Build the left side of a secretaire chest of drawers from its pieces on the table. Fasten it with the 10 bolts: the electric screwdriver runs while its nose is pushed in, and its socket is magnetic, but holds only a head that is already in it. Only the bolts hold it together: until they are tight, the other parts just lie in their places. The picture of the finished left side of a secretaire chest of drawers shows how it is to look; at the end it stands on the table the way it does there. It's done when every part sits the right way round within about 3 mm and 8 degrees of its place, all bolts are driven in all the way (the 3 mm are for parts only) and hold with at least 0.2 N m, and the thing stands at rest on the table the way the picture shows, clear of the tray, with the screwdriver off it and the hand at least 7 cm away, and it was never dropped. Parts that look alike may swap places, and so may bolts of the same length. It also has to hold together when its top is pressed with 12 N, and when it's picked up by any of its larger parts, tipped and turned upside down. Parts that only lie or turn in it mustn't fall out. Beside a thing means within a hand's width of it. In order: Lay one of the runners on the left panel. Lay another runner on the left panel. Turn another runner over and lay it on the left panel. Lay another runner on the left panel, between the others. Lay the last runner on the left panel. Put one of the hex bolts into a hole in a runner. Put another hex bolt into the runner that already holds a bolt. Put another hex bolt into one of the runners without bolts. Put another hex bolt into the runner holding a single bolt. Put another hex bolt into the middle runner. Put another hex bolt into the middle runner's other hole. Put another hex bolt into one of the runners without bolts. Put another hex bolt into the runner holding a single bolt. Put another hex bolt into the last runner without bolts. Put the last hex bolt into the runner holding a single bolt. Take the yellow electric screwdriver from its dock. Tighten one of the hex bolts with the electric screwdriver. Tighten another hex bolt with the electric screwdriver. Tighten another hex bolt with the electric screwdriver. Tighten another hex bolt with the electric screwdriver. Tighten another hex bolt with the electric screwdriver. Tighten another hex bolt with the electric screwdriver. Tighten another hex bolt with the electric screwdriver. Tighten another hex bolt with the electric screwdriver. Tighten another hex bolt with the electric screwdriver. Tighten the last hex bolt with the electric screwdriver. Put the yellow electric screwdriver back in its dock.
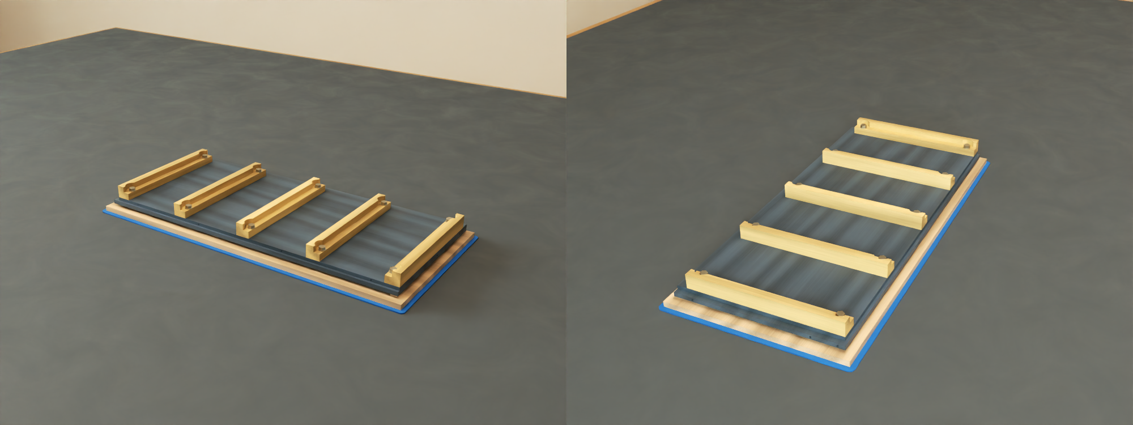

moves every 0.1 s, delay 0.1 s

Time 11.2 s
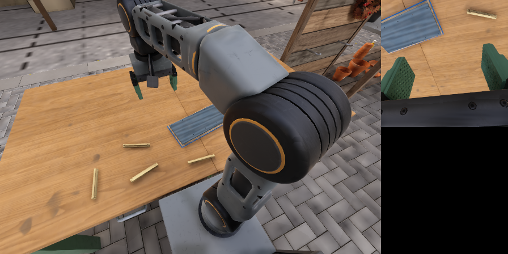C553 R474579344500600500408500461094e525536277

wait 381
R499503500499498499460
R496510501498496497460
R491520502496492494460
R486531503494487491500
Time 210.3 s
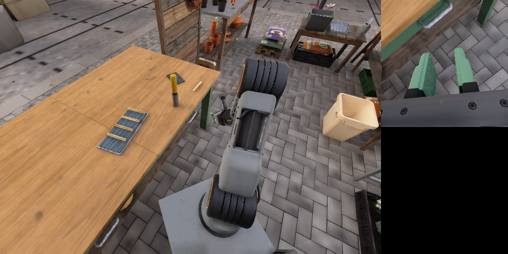C553 R531667398461564566586501551029e541559329

R498500501 B517500476
R512501501500502500500 B523500464
R519500501500504500500 B530499455
R521500500500505500500 B536498445
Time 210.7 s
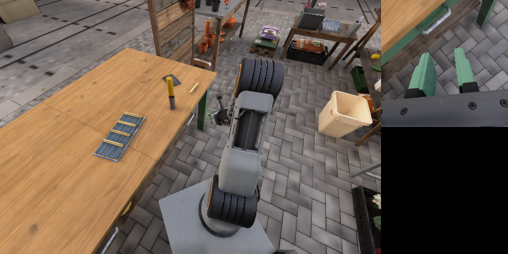C553 R529667398460564566586501551029e540559329

R520501500500504500500 B542498439
R518500499500503500500 B547497433
R514500500500503500500 B551497428
R513500499500504500500 B555496422
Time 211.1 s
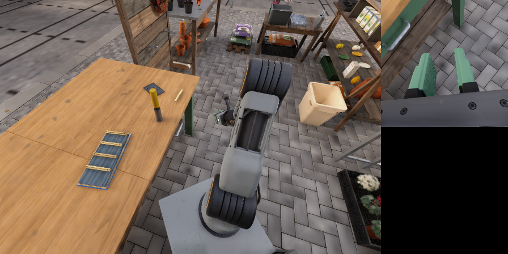C553 R537667398464564568589501546029e544559328

R512501499 B558495418
R510501500499502500500 B559495416
R507500500 B560495417
R503499500500501500500 B561495417
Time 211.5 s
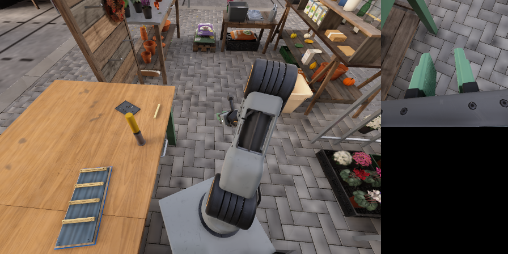C553 R543667397467564569590501543029e546559327

R501500500 B560495417
R500500500 B558495421
R497500500500499500500 B556495424
R494501501 B553496430
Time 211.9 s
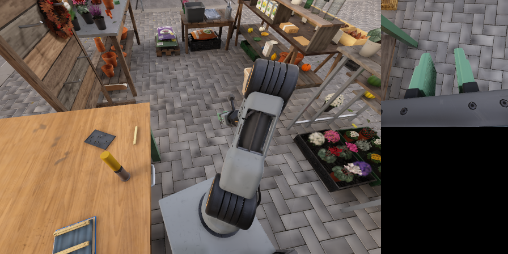C553 R543666398467564569591501542029e546559327

R492500501500498500500 B548496436
R490499500500497500500 B544497442
R489499501500497500500 B538497450
R485500501500497500500 B532498459
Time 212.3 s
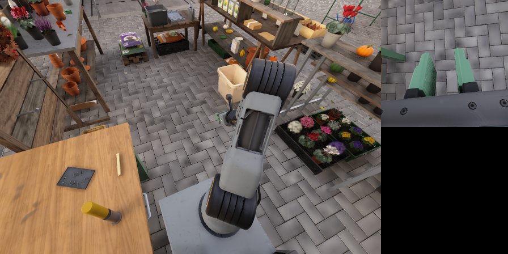C553 R540667398466565568590501545029e545559327

R484500501500497500500 B526498466
R483500500500496500500 B519498476
R482499499501496501500 B512499485
R481499499501496501500
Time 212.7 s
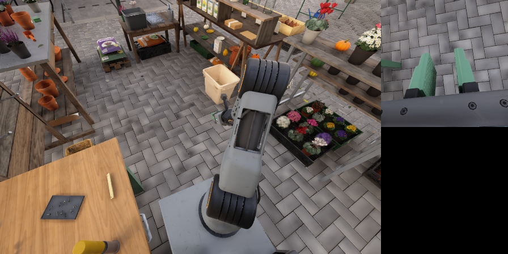C553 R533667398462565566587501549029e542559328

R480499499500496500500 B501499501
R483500499500496500500 B501499506
R485500499500496500500 B503499513
R485500500500497500500 B504499522
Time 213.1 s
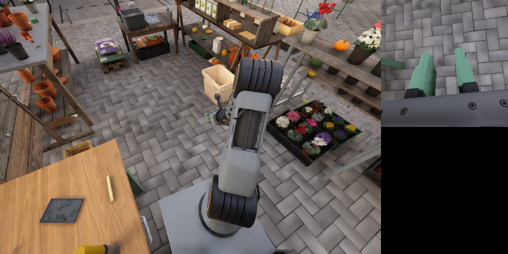C553 R525667398458564564584501554029e539559329

R483500499500497500500 B504499530
R482500498500496500500 B505499537
R483500498500496500500 B507499542
R486500499500497500500 B508499548
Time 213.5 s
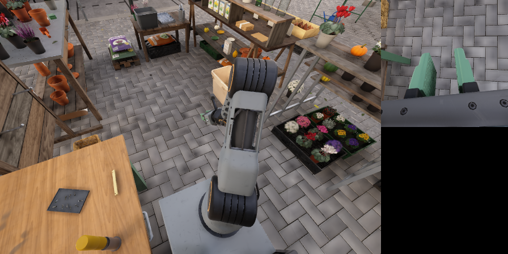C553 R518667398455564562581501558029e535559330

R487500499500497500500 B508499555
R486499498500497500500 B509499561
R486499498500497500500 B511500566
R487500498500497500500 B512500571
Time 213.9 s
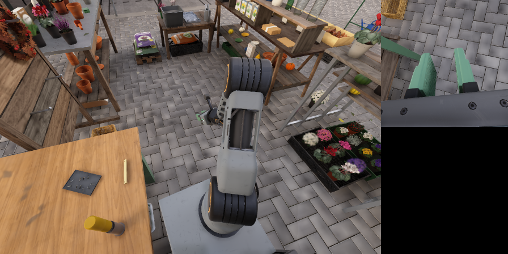C553 R512667397452564560579501562029e532558330

R489500498 B512500577
R489500498500498500500 B512500581
R490500498500497500500 B513500584
R491500498 B514500587
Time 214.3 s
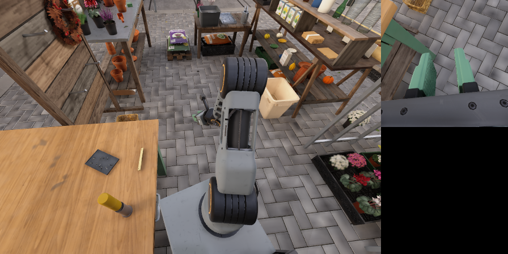C553 R507667396450564558576501565029e530558330

R492500498500499500500 B514500590
R493500498500499500500 B514500592
R495500499500498500500 B515500593
R496500499 B515501595
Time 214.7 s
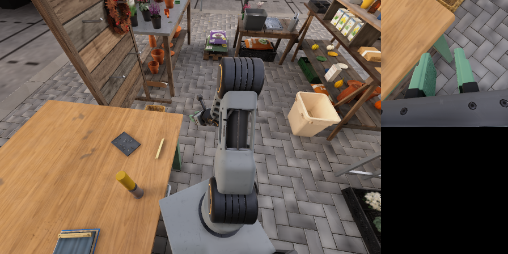C553 R504667395449564557575501566029e529558330

R496500500 B515501596
R497499499 B515501596
R500500500 B515501593
B515501593
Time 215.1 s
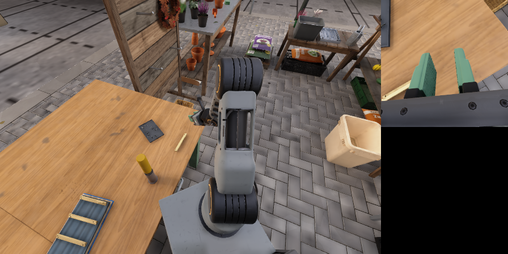C553 R502667395448564556574501567029e528558330

R502500500 B515501591
R503500500 B514500587
R506500501500501500500 B514500585
R506500501500502500500 B513500581
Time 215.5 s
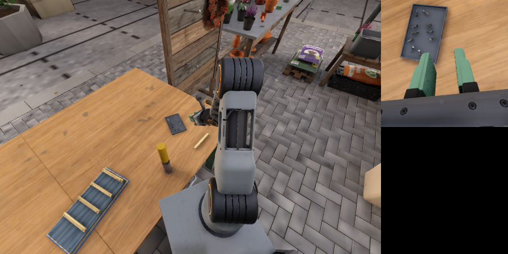C553 R503667395448564556574501567029e528558330

R507500502 B512500578
R507500501500502500500 B511500573
R509499501500502500500 B511500567
R511499502500502500500 B511500562
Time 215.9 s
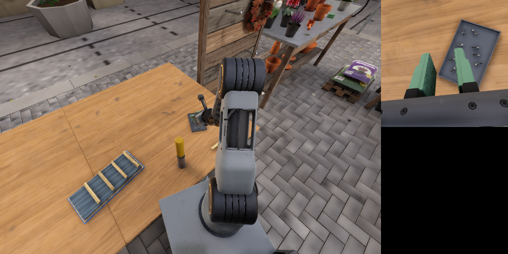C553 R506667396449564557576501566029e530558330

R511500503500502500500 B509500556
R512500502500503500500 B508500550
R512500501500503500500 B507500543
R514500502500503500500 B507500537
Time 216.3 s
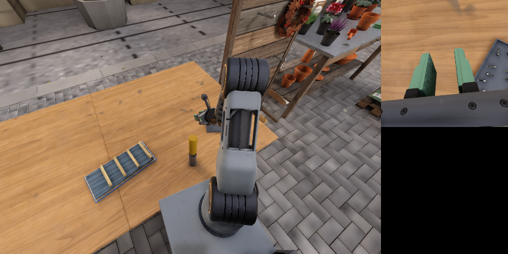C553 R511667396451564559578501563029e532558330

R515500502500503500500 B505500530
R515500502500503500500 B504500523
R515500502500503500500 B503500515
R516500502500504500500 B502500507
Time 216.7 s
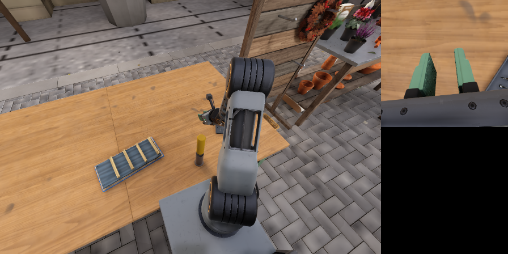C553 R517667397454564561580501559029e535558330

R516500501500504500500
R514499500500503500500
R510500501
R506500501500501500500
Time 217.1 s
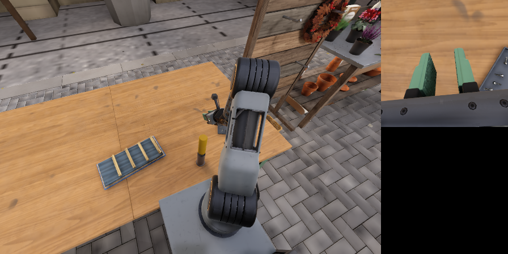C553 R523667398457564563583501555029e537558329

hold
hold
hold
hold
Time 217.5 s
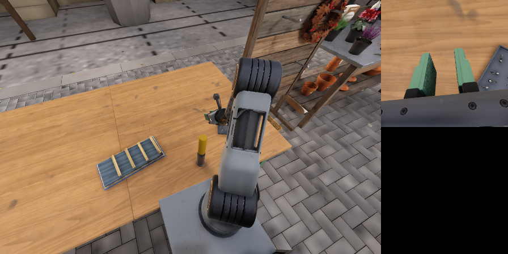C553 R525667398458564564584501554029e538559329

hold
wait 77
R502500498500498500506
R506502496500495500500
R513504491500490500500
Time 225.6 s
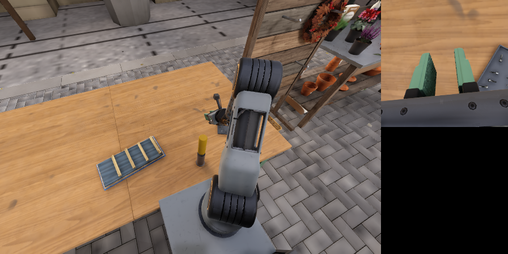C553 R525667397456564563583501556029e539559329

R521506484500484500500
R527507478500479500500
R530507475500475500500
R531509471500473500500
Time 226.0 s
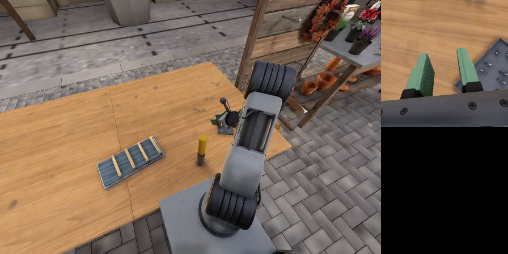C553 R534669390442564550566501575035e547561329

R534510469500471500500
R535510466500469500500
R534509463500468500500
R533509462500469500500
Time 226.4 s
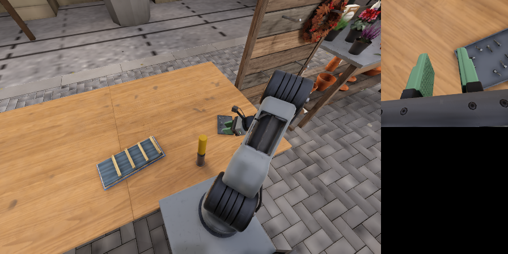C553 R549673376426564522529500596035e560568329

R533510462500469500500
R530510464500470500500
R526510465500471499500
R520509470500476499500
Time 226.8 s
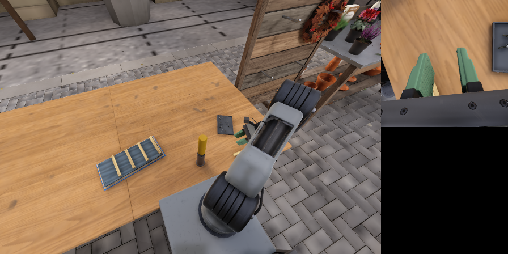C553 R562677360424564489485500599035e569575328

R514506480500483500500
R508504489500490500500
R503501496500495500500
R500500499
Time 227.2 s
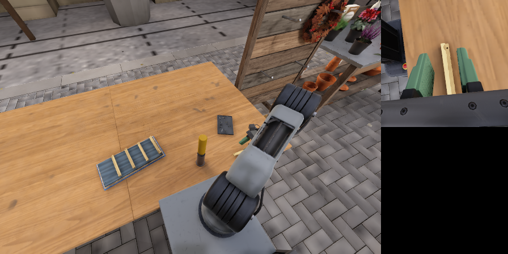C553 R568679353428564473464500593035e572578328

hold
hold
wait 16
R500502500500500500495
R500506500
